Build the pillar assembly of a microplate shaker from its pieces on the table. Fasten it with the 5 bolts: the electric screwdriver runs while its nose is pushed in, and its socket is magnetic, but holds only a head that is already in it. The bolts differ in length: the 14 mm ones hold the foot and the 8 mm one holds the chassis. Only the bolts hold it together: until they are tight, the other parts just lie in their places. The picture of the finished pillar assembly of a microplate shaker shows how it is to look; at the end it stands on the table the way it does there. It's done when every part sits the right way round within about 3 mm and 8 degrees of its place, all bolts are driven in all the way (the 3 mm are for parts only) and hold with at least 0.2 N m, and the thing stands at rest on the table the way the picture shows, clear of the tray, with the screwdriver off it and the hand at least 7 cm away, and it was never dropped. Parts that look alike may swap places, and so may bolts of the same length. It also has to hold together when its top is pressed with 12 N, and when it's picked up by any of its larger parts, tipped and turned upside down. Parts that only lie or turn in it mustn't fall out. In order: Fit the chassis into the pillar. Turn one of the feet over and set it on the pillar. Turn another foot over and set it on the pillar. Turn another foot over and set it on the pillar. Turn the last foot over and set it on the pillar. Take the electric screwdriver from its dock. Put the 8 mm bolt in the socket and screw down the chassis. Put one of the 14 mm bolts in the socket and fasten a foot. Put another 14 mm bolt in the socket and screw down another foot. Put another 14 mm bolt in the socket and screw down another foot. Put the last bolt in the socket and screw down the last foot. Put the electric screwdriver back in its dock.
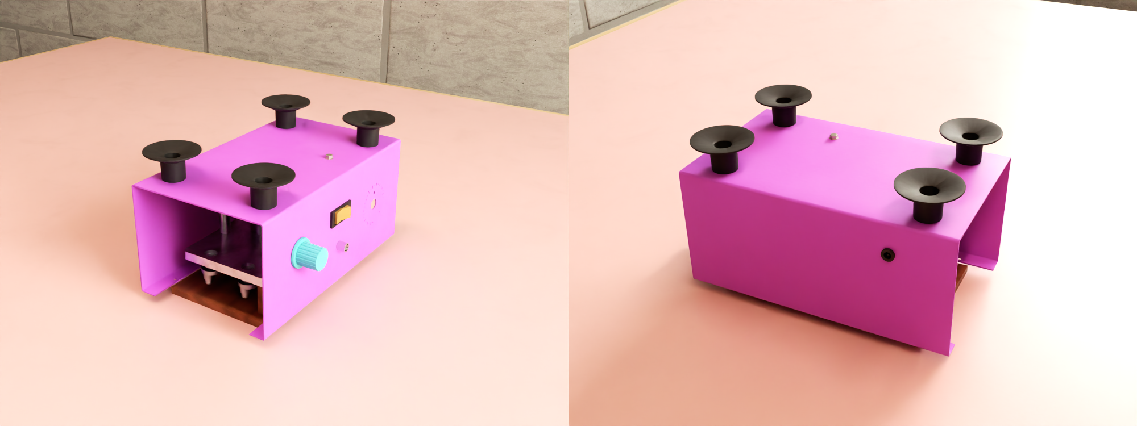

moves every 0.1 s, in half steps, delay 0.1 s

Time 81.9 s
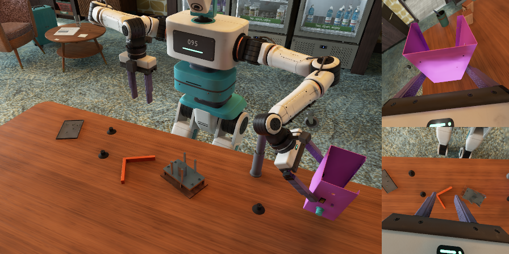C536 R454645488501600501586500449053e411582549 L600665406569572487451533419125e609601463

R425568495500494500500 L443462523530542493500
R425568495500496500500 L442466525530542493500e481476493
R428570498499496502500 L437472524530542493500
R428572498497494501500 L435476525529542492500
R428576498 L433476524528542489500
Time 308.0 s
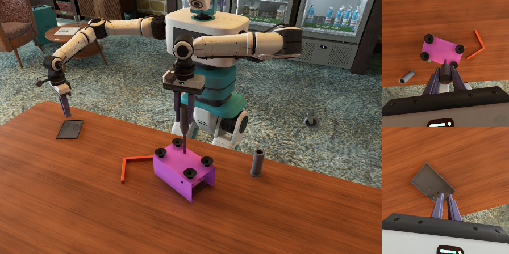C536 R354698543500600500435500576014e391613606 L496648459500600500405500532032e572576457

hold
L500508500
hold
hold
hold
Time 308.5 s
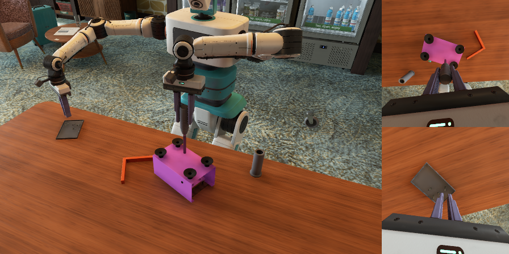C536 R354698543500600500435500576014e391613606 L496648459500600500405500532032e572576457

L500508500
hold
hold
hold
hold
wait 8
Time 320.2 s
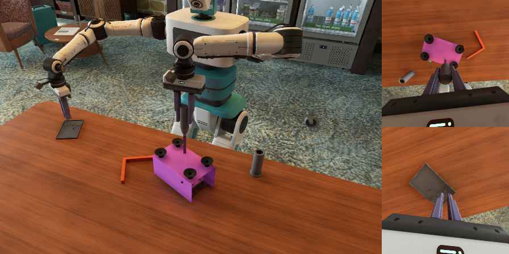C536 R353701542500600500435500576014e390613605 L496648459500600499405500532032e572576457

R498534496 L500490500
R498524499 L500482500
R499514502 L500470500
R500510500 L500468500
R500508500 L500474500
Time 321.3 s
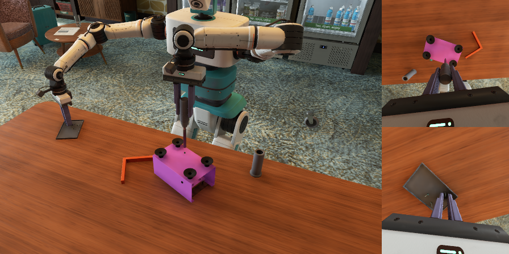C536 R353709542500600500436500577014e390617602 L497640459500600500405500532032e572574458

hold
hold
hold
hold
hold
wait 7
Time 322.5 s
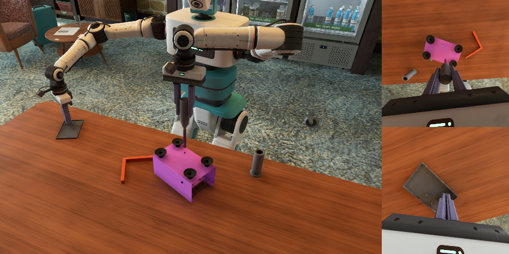C536 R353709542500600500436500577002e390617602 L497640459500600500405500532032e572574458

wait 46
L499498502
R500500500 L499494509
R501492498 L497488519
R508480495499494497500 L494482539
R521470492497490493500 L489476559
R547472485492478486500e500486512 L484476575e476468516
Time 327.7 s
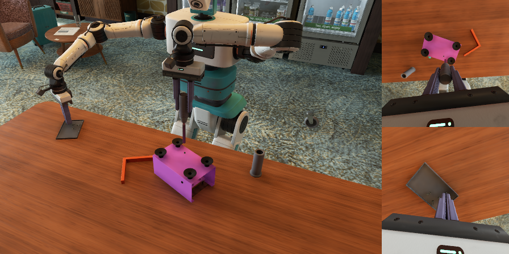C536 R354707541501600499434501575002e390616603 L496638465500600500405500532032e571572459

R573480477489466479500 L480484584
R591490472485458474500 L480498589
R599496470483454471500 L481510587
R602496472480452471500 L479522579
R605494472475454472500 L473532573
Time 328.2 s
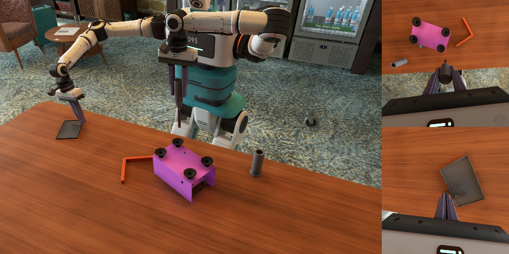C536 R376703534524597492415525546002e391615605 L490637488500600499405500532032e562565463

R606492470472456473500 L472538560
R607492468471456475500 L473540547
R607492465468456475500 L478532531
R604490466464458475500e501512494 L485520517
R601490467463460477500 L491510506
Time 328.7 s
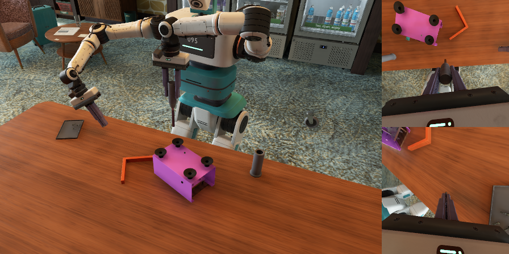C536 R405700526551584483414551497002e391619606 L483647501500600500405500532032e549565466

R599490466459462479500
R599492466456464480500 L500500500
R599492466456466480500
R601490467453468480500
R603488468451470481500
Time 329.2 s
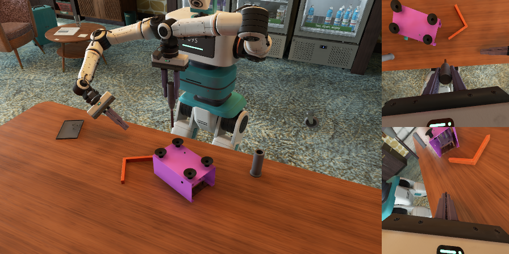C536 R433698517573563475435555448002e392625603 L483648502500600500405500532032e547565466

R603488468450474483500
R600488468450476483500e513544480
R599488470447478483500 L500498500
R597488473447482483500
R594486474449486484500
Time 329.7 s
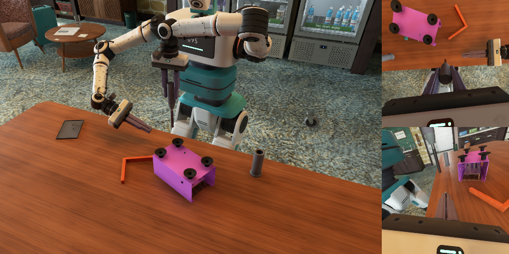C536 R461695509588536470459530414002e396638598 L483648502500600500405500532032e547566466

R590484474450488485500
R570486478460492489500
R545490485474496493500
R520494494486498496500
hold
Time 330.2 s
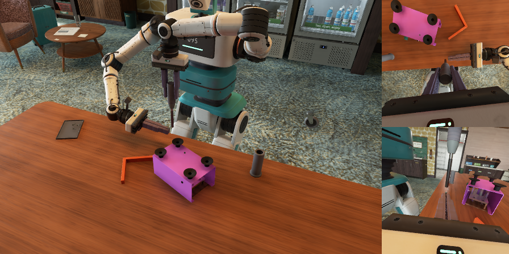C536 R479691503594515468468501405002e404652593 L483648502500600500405500532032e547566466

hold
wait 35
L497498501
L493500503
L490502505
L486502508
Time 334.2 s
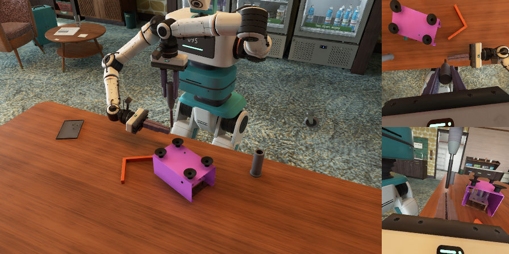C536 R479691503594514468468500405002e404653593 L482648502500600500405500532032e547566466

L486500508
L490500505
L496502502
L500506500
L500506500
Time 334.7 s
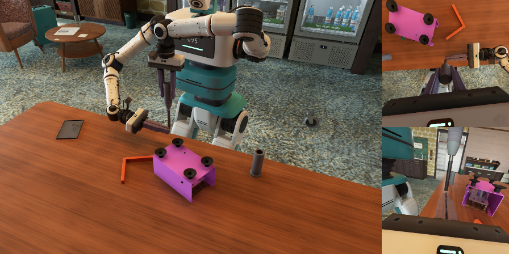C536 R479691503594514468468500405002e404653593 L479649503500600500405500532032e543566467

L498504499
L498502499
L498502496
L500500496
L503500499
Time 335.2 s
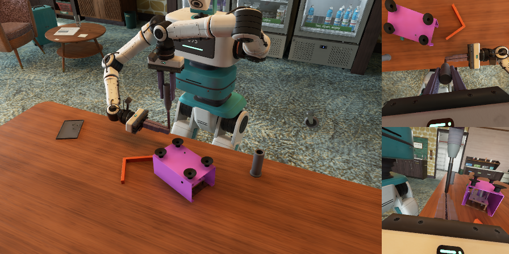C536 R479691503594514468468500405002e404653593 L479650503500600500405500532032e543567467

hold
L502498504
L498498503e496492507
hold
L497498501
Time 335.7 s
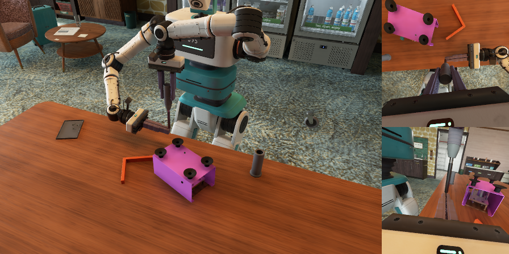C536 R479691503594514469468500405002e404653593 L479650503500600500405500532032e543566467

L497500501
L499500497
L500498496
L502498497
L502500501
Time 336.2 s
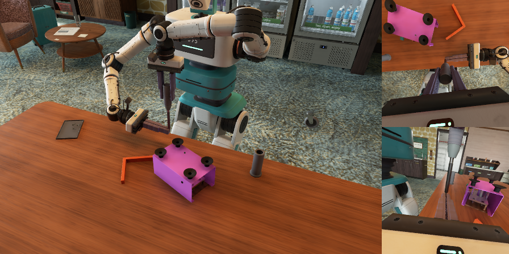C536 R479691503594514468468500405002e404653593 L479650503500600500405500532032e543566467

hold
hold
hold
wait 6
L500498500500530500500
L500498500500576500500
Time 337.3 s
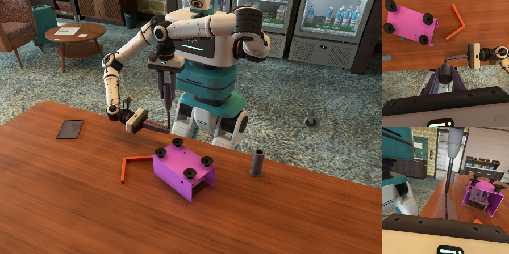C536 R479691503594514468468500405002e404653593 L479650503500600500406500535032e543566467

L500500500500606500500
L500500500500614500500
L500500500500616500500
L500500500500616500500e496528488
L500500500500616500500
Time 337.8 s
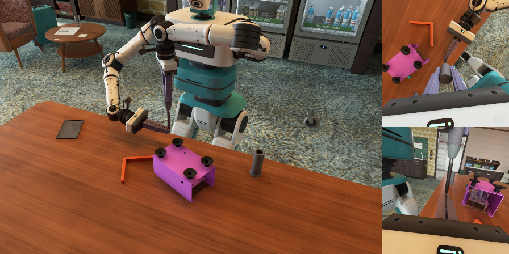C536 R479691503594514468468500405002e404653593 L479650503500600500479500598032e542574463

L500500500500616500500
L500500500500586500500
L500500500500538500500
hold
hold
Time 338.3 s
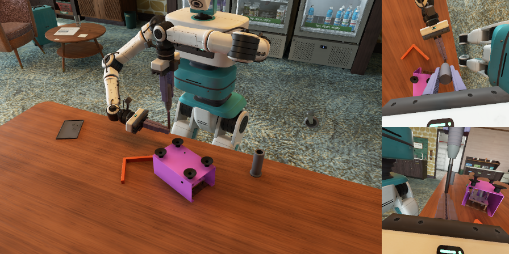C536 R479691503594514468468500405002e404653593 L479650503500600500548500588032e541581460

hold
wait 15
R500500500499500502514
R500500500499500502512
hold
hold
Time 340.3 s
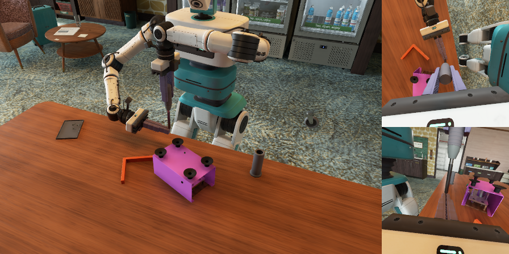C536 R479691503594515468468500405001e404653593 L479650503500600500548500588032e541581460

hold
hold
hold
R496500502
R491500504
R474500507504500500500 L500492500
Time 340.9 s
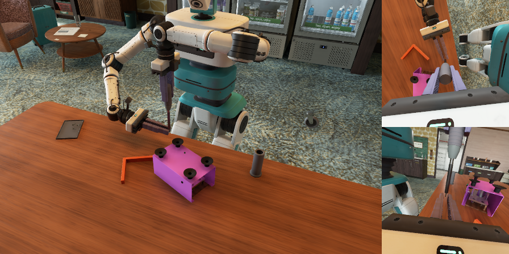C536 R479691503594515468468500405013e404652593 L479650503500600500548500588032e541580460

R458498511508502503503 L500484500
R439498518517504506500e475460517 L498470492
R426496527531506510500 L496454481
R413496530543510515500 L496446462
R404500532549514519503 L495446440
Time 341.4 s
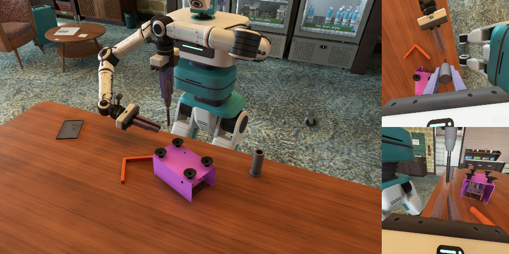C536 R466690507592524468465512407013e399644597 L478644501500600500548500588032e542578461

R401500534553516521495 L492454422
R398502535553520521500 L491466416e522496495
R398502535553524521500 L489476413
R398500535550526522500 L487480407
R398498535549530524500 L490486406
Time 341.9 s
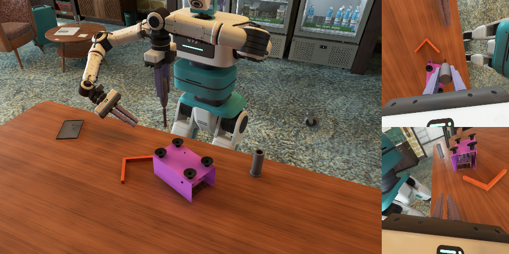C536 R439691517579555472445544429011e393627605 L476633481500600501548499588032e548577459

R399500536547532523500 L494492409
R402502535544534523500 L494504419
R402506535541536526500 L492518429
R401508534540538527500 L493524451
R399506536537540528500e497474505 L495518473
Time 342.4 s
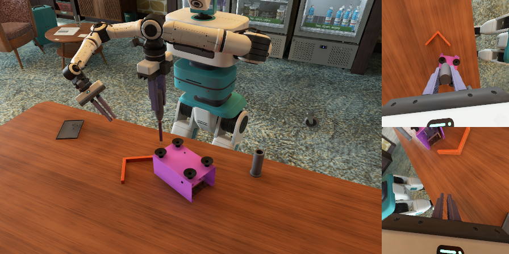C536 R411691526556580480418550472011e392618610 L474634458500600501548499588032e548581458

R398504535534544528500 L498510492e500500500
R393502535530544531500
R395504536526544530500 L500496500
R396508538523546531500
R404514537520546532500
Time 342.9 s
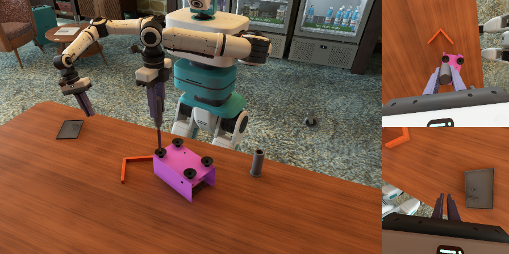C536 R383692536526596490406527521011e391613611 L474636454500600500548500588032e548582458

R414522531517542529500
R437524522511530524500
R462520512507518516500
R482512505504510509500
hold
